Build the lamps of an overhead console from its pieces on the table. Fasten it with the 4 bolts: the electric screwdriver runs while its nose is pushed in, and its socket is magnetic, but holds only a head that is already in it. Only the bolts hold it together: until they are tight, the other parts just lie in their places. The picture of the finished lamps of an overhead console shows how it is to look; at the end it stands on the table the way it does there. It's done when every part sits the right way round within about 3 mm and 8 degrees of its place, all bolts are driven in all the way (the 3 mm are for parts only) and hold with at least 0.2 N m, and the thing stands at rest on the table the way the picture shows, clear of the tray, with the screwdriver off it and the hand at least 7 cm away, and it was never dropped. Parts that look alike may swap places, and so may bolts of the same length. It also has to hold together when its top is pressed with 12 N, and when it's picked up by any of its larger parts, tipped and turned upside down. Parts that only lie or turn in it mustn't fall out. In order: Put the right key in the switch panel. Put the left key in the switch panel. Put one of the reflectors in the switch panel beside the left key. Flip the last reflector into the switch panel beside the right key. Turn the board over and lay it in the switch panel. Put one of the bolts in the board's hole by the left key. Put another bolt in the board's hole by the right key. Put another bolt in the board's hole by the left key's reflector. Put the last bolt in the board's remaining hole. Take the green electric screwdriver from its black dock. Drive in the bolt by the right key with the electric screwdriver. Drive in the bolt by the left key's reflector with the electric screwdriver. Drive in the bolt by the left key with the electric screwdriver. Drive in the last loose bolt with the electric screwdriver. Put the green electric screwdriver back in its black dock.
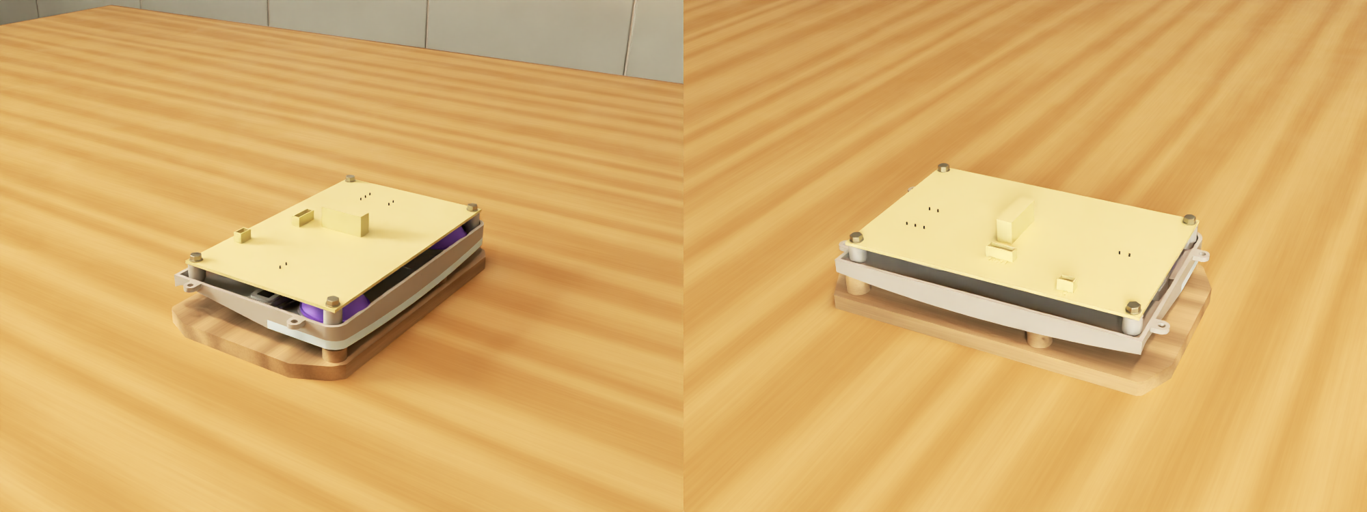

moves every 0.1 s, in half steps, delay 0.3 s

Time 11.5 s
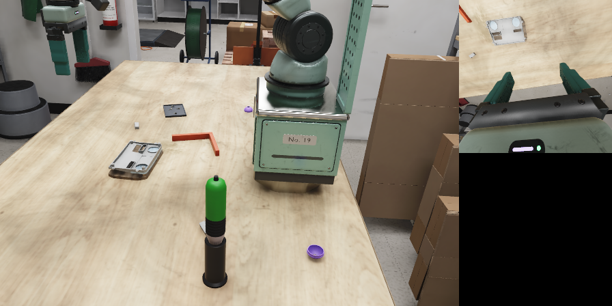C529 R416565463500600500491500400094e490475476

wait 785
R502500498
R509504493500498500500
R517508485500496500497
R528518474500494502500
R541528463500492504493
R558542455502490504500
R569550448502488504496
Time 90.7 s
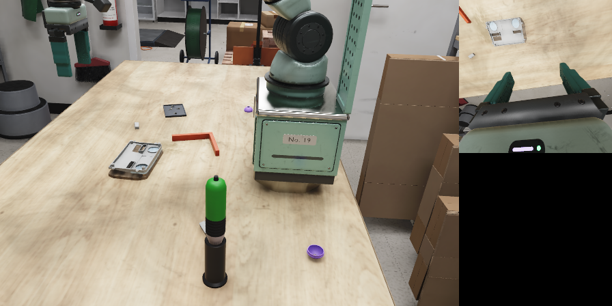C529 R418566462500600500492500400094e491475475

R577560442500486504500
R586564439500484504496
R587558445500484504500
R589554449500482504495
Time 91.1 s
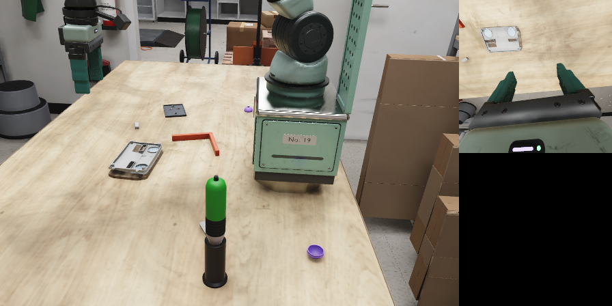C529 R428573453497600500499500400083e496472472

R591558448499482506500
R589562445499482506495
R589564449498482504500
R586564455498482504495
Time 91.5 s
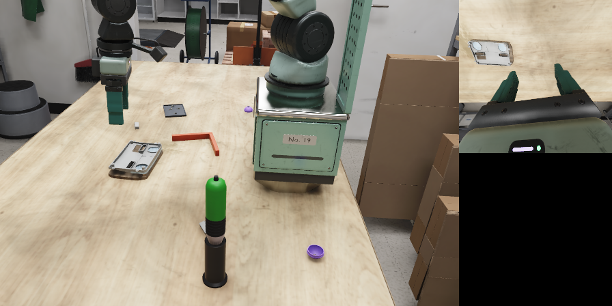C529 R446586441494600499511500401074e501470466

R590570458498480504500
R590574462497480506494
R587574465497480506500
R581570469497480506496
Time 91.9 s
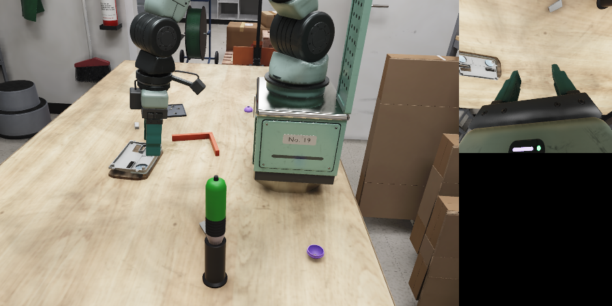C529 R464599430490599498524500403064e504471457

R571566474496482504500
R562562479496484504500
R552552484498486504500
R537540491498490502500
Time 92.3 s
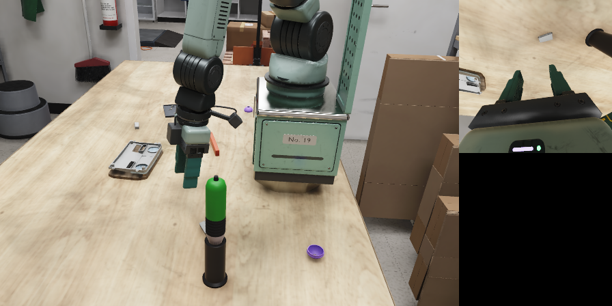C529 R482614423486599495537500407054e508478439

R520526496
R508514499500498500503
R504506500
hold
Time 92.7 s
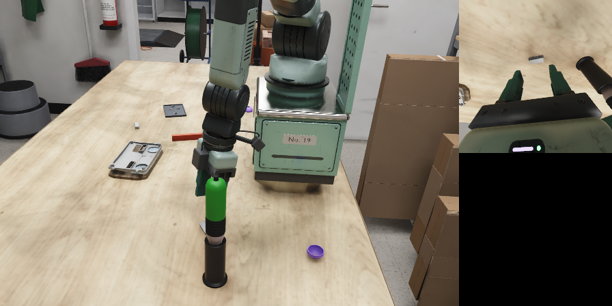C529 R493625419485598491546499411054e512487426

R500500500500500500496
hold
hold
hold
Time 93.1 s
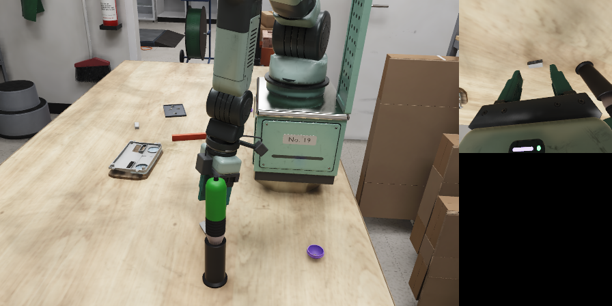C529 R494627419485598491547499412057e513489424

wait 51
R500502500
R500508500
R500516502
R498526500
R498536498
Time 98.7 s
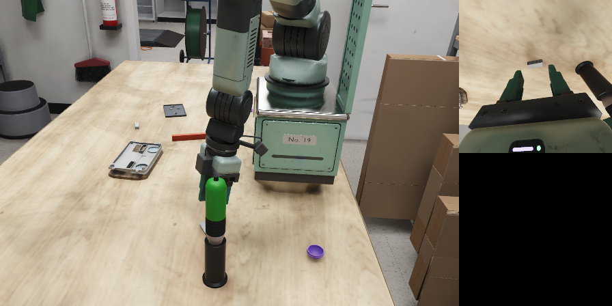C529 R494628419485598491547499412052e513489424

R498542498
R498542500
R498538502
R498528500
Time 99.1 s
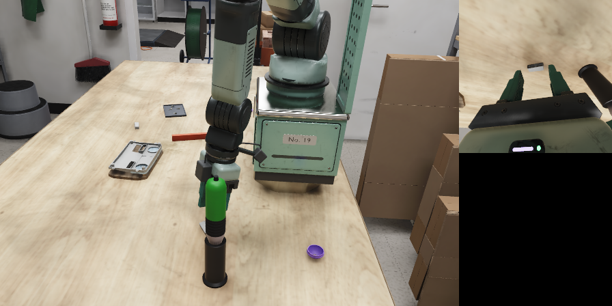C529 R494633419485598491547499412052e511494420

R498520498
R498512498
hold
R500502500
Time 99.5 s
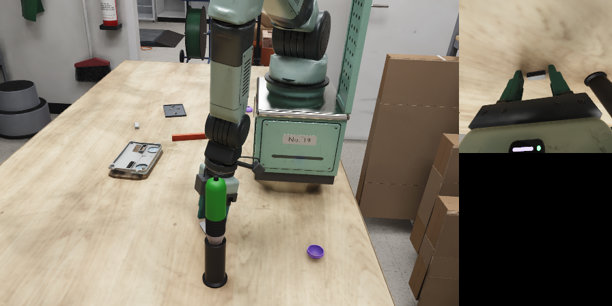C529 R493640419485598491547499412052e508501416

hold
hold
hold
hold
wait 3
